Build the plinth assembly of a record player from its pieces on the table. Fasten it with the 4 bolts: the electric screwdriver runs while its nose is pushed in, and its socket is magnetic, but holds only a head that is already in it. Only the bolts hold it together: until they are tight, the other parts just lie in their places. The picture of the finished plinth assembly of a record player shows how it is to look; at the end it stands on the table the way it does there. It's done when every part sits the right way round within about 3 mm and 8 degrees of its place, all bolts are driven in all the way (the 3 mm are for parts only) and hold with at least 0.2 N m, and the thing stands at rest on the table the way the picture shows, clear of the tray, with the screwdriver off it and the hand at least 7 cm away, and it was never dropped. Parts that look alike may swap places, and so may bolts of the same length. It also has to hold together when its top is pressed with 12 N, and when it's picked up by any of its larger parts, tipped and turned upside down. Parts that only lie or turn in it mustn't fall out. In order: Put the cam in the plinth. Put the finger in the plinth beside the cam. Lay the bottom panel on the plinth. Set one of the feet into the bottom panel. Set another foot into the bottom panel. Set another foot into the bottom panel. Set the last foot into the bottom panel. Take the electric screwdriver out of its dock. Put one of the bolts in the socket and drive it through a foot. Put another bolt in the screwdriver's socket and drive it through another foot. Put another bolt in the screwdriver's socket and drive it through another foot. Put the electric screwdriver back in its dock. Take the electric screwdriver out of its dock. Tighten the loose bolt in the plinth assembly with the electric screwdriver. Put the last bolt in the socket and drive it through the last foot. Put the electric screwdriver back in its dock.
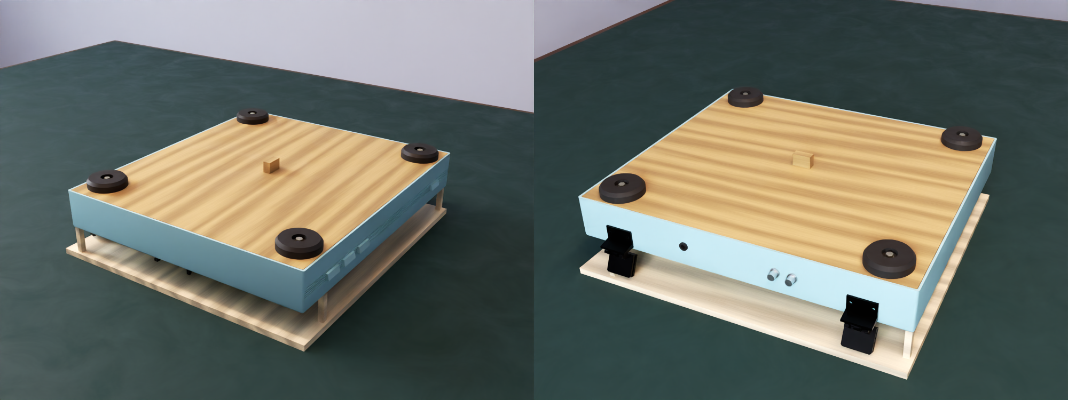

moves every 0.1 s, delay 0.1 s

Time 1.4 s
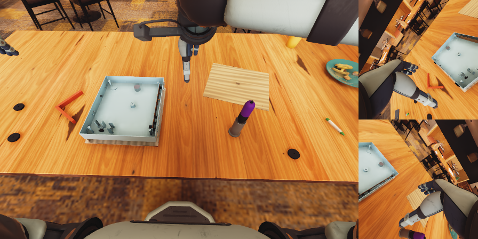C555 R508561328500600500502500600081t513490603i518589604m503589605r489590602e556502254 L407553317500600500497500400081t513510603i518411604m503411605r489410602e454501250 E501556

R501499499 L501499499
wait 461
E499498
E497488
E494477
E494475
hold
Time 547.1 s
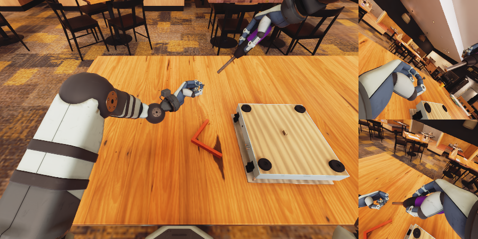C550 R551554362453588491494507600025t513516605i518552606m504554606r489546602e591528277 L526591360599488500500500400000t515466590i516456592m505464558r492465551e462550299 E500550

hold
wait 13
Rm500490495
hold
hold
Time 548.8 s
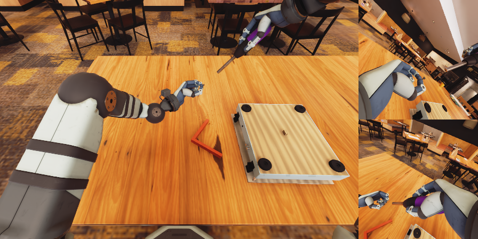C550 R551554362453588491494507600025t513516605i518552606m503554606r489546602e590528277 L526592360599488500500500400000t515466590i516456592m505464558r492465551e462550299 E500550

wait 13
Rt500521495
hold
Rm501490496
hold
Rt500522494
hold
hold
hold
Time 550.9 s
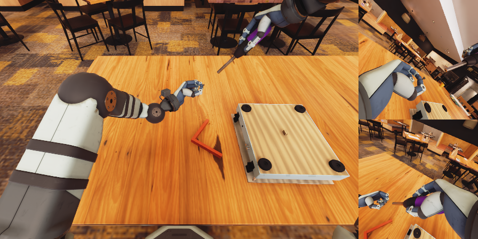C550 R551554362453588491494507600025t513516605i517552606m503554606r489546602e590528277 L526592360599488500500500400000t515466590i516456592m505464558r492465551e462550299 E500550

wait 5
Lt501498500
hold
hold
hold
Lt500498499
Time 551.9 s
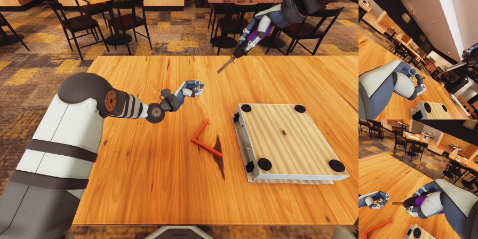C550 R551554362453588491494507600025t513516605i517552606m503554606r489546602e590528277 L526592360599488500500500400000t515466590i516456592m505464558r492465551e462550299 E500550

hold
hold
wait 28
Rt499521494
hold
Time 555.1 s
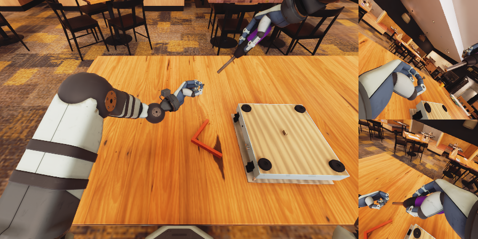C550 R551554362453588491494507600025t513516605i517552606m503554606r489546602e590528277 L526592360599488500500500400000t515466590i516456592m505464558r492465551e462550299 E500550

hold
Rt500522494
R497501498499501500500
R494506497499503500500 L499499499500499500500
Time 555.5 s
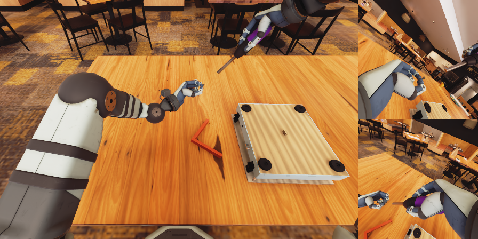C550 R551554362453588491494507600025t512516604i517552606m503554606r489546602e590528277 L526592360599488500500500400000t515466590i516456592m505464558r492465551e462550299 E500550

R489512496499505500500 L499499499500498500500
R486516496498507500500 L499498498499497500500
R485516496498507500500 L499498497499497500500
R487513496499505499500 L499499497500497500500
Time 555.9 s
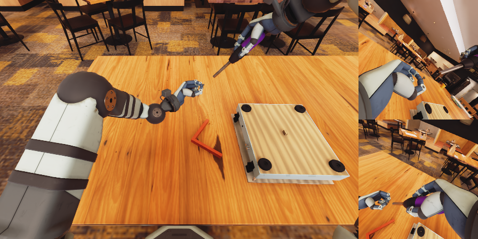C550 R547559361452587492501509600025t512516604i517552606m503554606r489546602e593529277 L526592361599488503503499400000t515466590i516456592m505464558r492465551e462549299 E500550

R490510497499502500500t501522495 L498500498500497500500
R491508498
R494506499 L499499499500499500500
Rt501522494 L499499499500499500500
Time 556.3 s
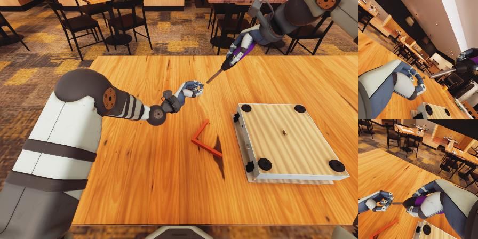C550 R543564360452587493506511599025t512516605i517552606m503554606r489546602e594531278 L526592360599488507507499400000t515466590i516456592m505464558r492465551e463547298 E500550

L499499499
hold
hold
Rr500499500
hold
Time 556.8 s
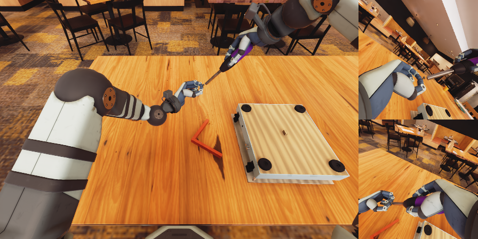C550 R542565361451587493505511599024t512516605i517552606m503554606r489546602e594532278 L526592361599488508507498400000t515466590i516456592m505464558r492465551e463547298 E500550

hold
Lt500498498
Rr500498499
Rt501522494
Lt500498499
hold
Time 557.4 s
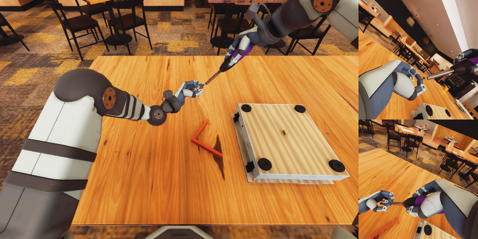C550 R542565361451587493505511599024t512516605i517552606m503554606r489546602e594532278 L526592361599488508507498400000t515466590i516456592m505464558r492465551e463547298 E500550

Ri500489496
hold
hold
Ri499490497
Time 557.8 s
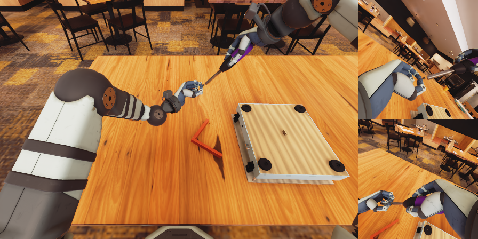C550 R542565361451587493505511599024t513516605i518552606m503554606r489545602e594532278 L526592361599488508507498400000t515466590i516456592m505464558r492465551e463547298 E500550

Rt501522494
hold
hold
hold
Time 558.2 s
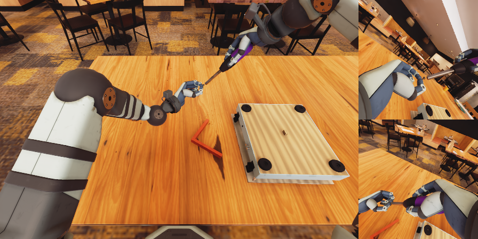C550 R542565361452587493505511599024t513516605i518552606m503554606r489545602e594532278 L526592361599488508507498400000t515466590i516456592m505464558r492465551e463547298 E500550

hold
Ri499489496
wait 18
L500498498501502501500
L501498498501505501500
L501498499502506501500
L500498499502505500500
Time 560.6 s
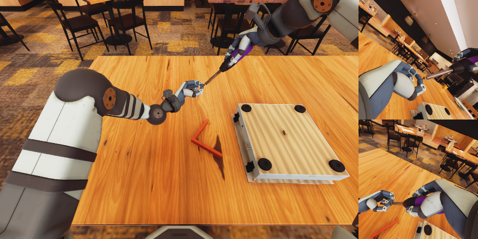C550 R542565361451587493505511599024t513516605i518552606m503554606r489545602e594532278 L526591360599489504504499400000t515466590i516456592m505464558r492465551e463547298 E500550

L500498499501503500500
L500498498
L501498498
hold
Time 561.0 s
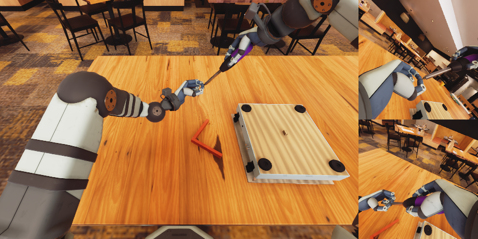C550 R542565360452587493505511599024t513516605i518552606m503554606r489545602e594532278 L527591360599490499499501400000t515466590i516456592m505464558r492465551e462549299 E500550

L500499499
L500499499
L501499499
L501499498500500501500
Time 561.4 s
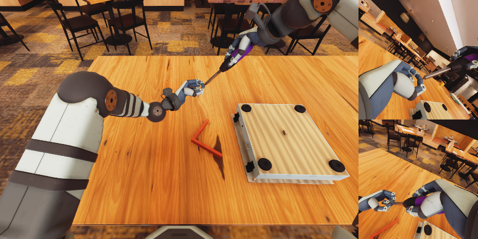C550 R542565360451587493505511599024t513516605i518552606m503554606r489545602e594532278 L527591360599490499499501400000t515466590i516456592m505464558r492465551e462549299 E500550

L500498498500499508500
L498496498500499514500e502476490
L498495498500499517500e500472487
L498495498500499518500
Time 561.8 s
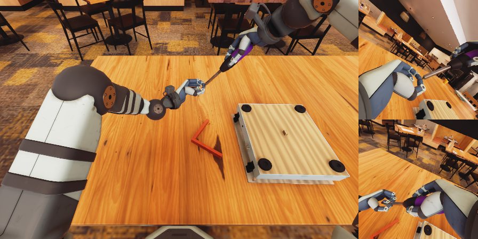C550 R542565360452587493505511599024t513516605i518552606m503554606r489545602e594532278 L527591360600500500500501400000t514466590i516456592m505464558r492465551e463544296 E500550

L498495498500499518500e503475484
L498495499500499518500e500477485
L497495499500498515500e497482487
L497497498500499512500e496488491
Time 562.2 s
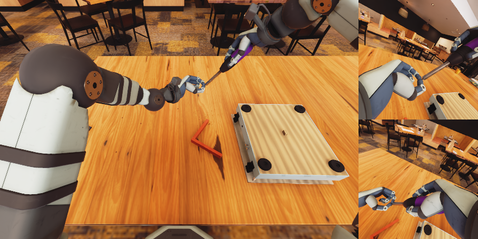C550 R542565361452587493505511599024t513516605i518552606m503554606r489545602e594532278 L527590360597526501501501400000t514466590i516456592m505464558r492465551e464532290 E500550

L498499498500500504500
L497502499500500498500
L497504499
R499498499 L497503499
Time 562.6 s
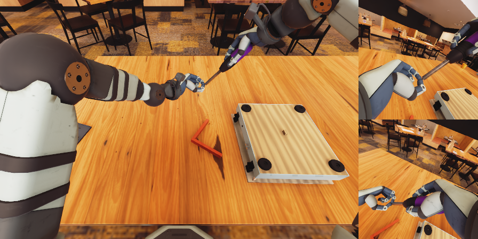C550 R542565361452587493505511599024t513516605i518552606m503554606r489545602e594532278 L526590360594533502502501400000t515467590i516456592m505464558r492465551e462529288 E500550

hold
hold
hold
hold
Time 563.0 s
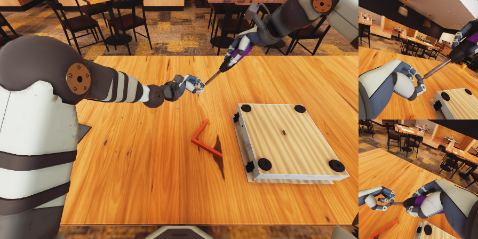C550 R542565360452587493505511599024t513516605i518552606m503554606r489545602e594532278 L526591360594533502502501400000t515467590i516456592m505464558r492465551e462530289 E500550

hold
Ri499490497
hold
hold
hold
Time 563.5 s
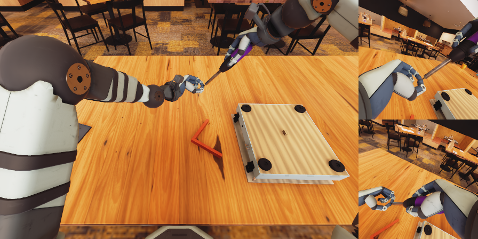C550 R542565361452587493505511599024t513516605i517552606m503554606r489545602e594532278 L526591360594533502502501400000t515467590i516456592m505464558r492465551e462530289 E500550

hold
hold
hold
hold
hold
hold
hold
hold
hold
hold
Rt500522494
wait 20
Li500501499
hold
Ri500489496 Lt500497498
hold
hold
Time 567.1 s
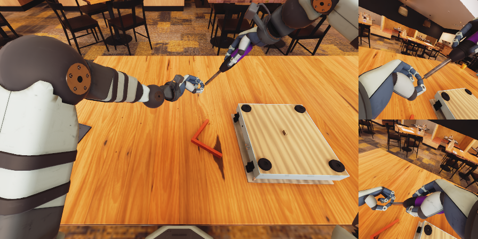C550 R542565361452587493505511599024t513516605i517552606m503554606r489545602e594532278 L526591360594533502502501400000t515466590i516456592m505464558r492465551e462530289 E500550

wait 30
Rt501522494
hold
hold
L499500499t500498499i500501500
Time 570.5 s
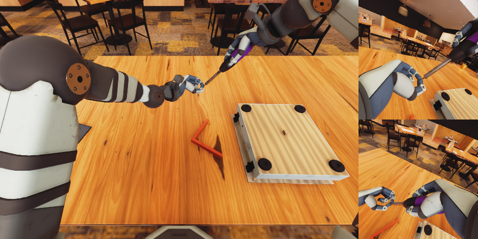C550 R542565361452587493505511599024t513516605i518551606m503554606r489545602e594532278 L526591360594533502502501400000t514466590i516455592m505464558r492465551e462530289 E500550

Lt500499500i500501500
Lt500501500i500499500
hold
Lt500502500i500498500
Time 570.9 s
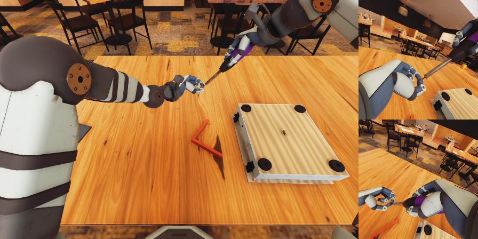C550 R542565361452587493505511599024t513516605i518551606m503554606r489545602e594532278 L526591360594533502502501400000t514466590i516455592m505464558r492465551e462530289 E500550

Lt500502500i500498500
Lt500504500i499496500
Lt500503500i499496500m500500502r500501502
Rr501499500 Lr500501503
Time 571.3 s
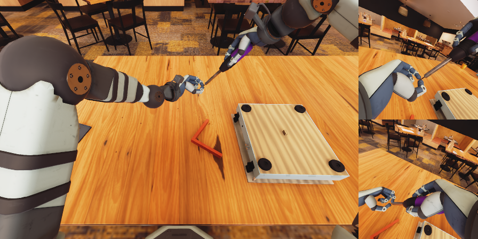C550 R542565361452587493505511599024t513516605i518551606m503554606r489545602e594532278 L526592360594533502502501400000t514470590i515452592m505464558r492465551e462530289 E500550

Lr500501503
R501497498500500499500 L497501498t500502500i500498500m500500502r500500502
R506491498 L493507498i500499500r500500502
R511490498501498496500 L485510497500500502500m500500502
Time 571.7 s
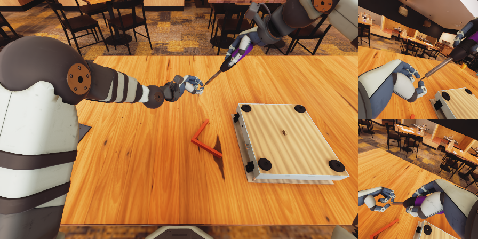C550 R543565360452587493506511599024t513516605i518552606m503554606r490545602e593531278 L525592360594533502502501400002t514471590i515449592m505464560r492466554e462530289 E500550

R516498499501495491500 L473508493501502507500
R519507499502493487500 L463503489502503512500
R521513499502491484500 L457497485502503515500
R522514498502490483500 L456494484502503518500
